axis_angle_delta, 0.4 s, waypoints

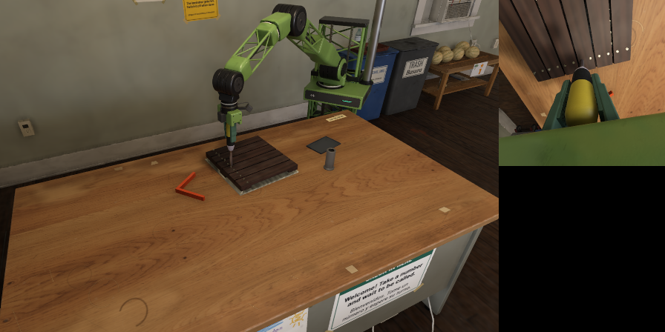R 1077 -141 177, 0 0 -100, 51 86 0, 33. Base. Camera 2145 478 876, -74 -37 -56, -44 90 -1

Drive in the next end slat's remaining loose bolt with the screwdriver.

position: 0.1 -0.3 1.0; rotation: -0.44 0.89 -0.12 0.2; gripper: 0.0
